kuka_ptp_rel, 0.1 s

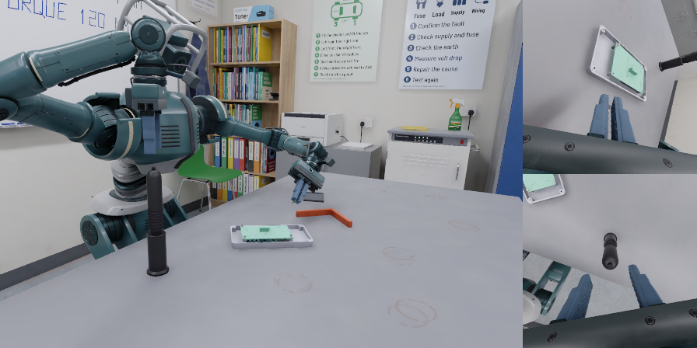R joints 139 73 -107 117 -63 110 12, 329 -328 279, -1 0 -100, 58 -81 -1, 52. L joints 61 55 -69 99 -60 57 -16, 466 124 78, 2 -81 -58, -67 -44 59, 6. Torso joints 278. Base. Camera 856 -839 379, -46 86 -22, 88 48 2

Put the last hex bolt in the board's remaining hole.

L: PTP_REL {A1 -2.07, A2 -2.32, A3 1.87, A4 -0.85, A5 0.29, A6 -0.85, A7 -9.61}
L: GRIP(3.6)
